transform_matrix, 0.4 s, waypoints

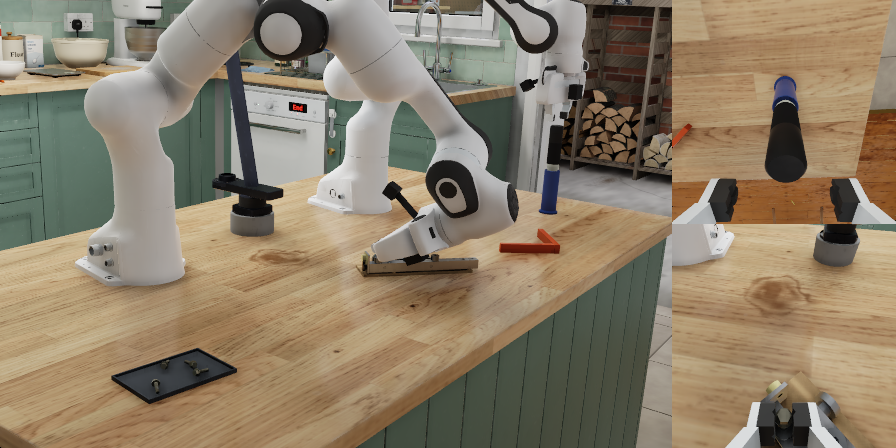R 395 -58 823, -89 -14 -44, -17 98 3, 11. L 430 666 1015, 0 0 -100, 5 100 0, 62. Camera 1260 -1361 1295, -58 77 -27, 79 61 3
right matrix: -0.426 -0.173 -0.888 0.395 -0.099 0.984 -0.145 -0.058 0.899 0.026 -0.437 0.823; gripper: 0.011
left matrix: -0.999 0.053 -0.003 0.430 0.053 0.999 -0.005 0.666 0.003 -0.005 -1.000 1.015; gripper: 0.062

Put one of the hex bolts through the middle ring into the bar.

right matrix: -0.426 -0.174 -0.888 0.395 -0.099 0.984 -0.145 -0.057 0.899 0.026 -0.437 0.822; gripper: 0.000
